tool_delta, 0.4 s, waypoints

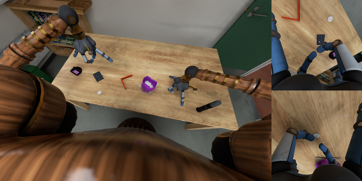R 370 773 367, 0 100 0, -98 0 -19, 29, tips 0 -24 163, 146 0 157, 0 24 163, -146 0 157. L -324 525 508, 0 100 -1, -18 -1 -98, 7, tips 0 13 163, 146 0 157, 0 -14 162, -144 0 160. Base. Camera 823, 0 90 43, 100 0 0

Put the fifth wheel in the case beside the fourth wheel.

R500501545500500507501t500500500i500500500m500500500r499500501 L500500500500500500499t500499500i500500500m500500500r497500497 B500500500
